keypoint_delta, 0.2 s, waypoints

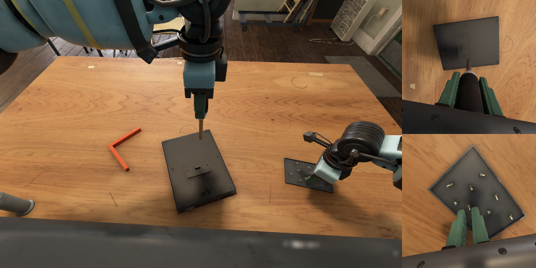R 356 527 210, 0 100 -1, 66 1 75, 10. L -2 267 269, 0 100 -1, 4 1 100, 31. Base. Head 3 54. Camera 556, 0 81 59, 100 0 0

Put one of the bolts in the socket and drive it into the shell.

R500500499499500501499500501 L508498502501501471503501532 B500500500
